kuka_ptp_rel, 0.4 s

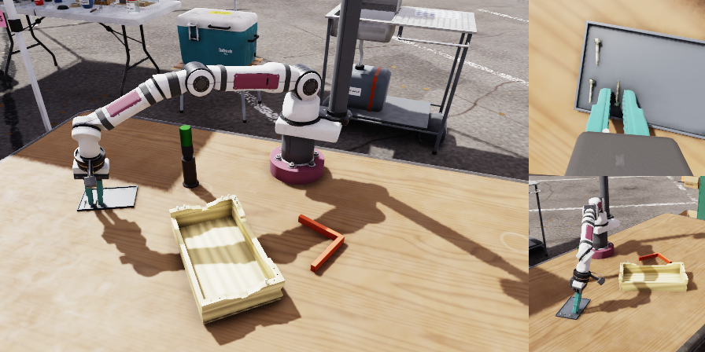R joints 48 76 38 -35 73 88, 353 -477 18, -10 -22 -97, -50 85 -14, 12. Camera 1044 201 688, -79 -23 -56, -29 96 2

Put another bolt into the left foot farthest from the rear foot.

PTP_REL {A1 0.00, A2 0.27, A3 -0.33, A4 -0.04, A5 0.17, A6 -0.06}
GRIP(7.1)
